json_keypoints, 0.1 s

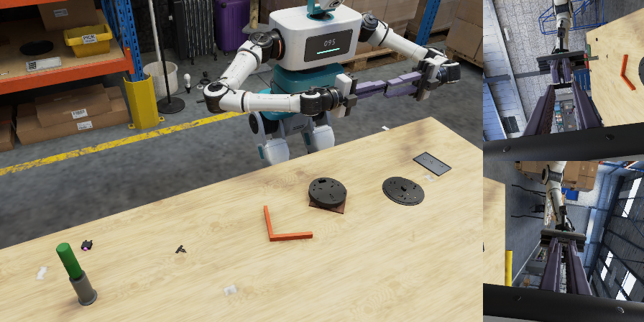R 446 -10 330, 0 100 -1, 0 1 100, 8. L 471 11 330, 0 -100 0, 0 0 -100, 30. Base. Camera 1231 -852 927, -69 32 -65, 42 91 0
{"right": {"points": [446.2, -130.2, 331.3, 445.9, -10.4, 315.8, 445.9, -10.1, 344.1]}, "left": {"points": [471.1, 131.2, 330.4, 471.5, 11.3, 305.2, 471.4, 11.1, 354.8]}, "base": [0.0, 0.0, 0.000]}

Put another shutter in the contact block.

{"right": {"points": [446.1, -130.4, 331.4, 445.8, -10.5, 316.3, 445.8, -10.2, 343.7]}, "left": {"points": [471.0, 131.0, 330.6, 471.4, 11.1, 298.4, 471.2, 10.9, 361.9]}}
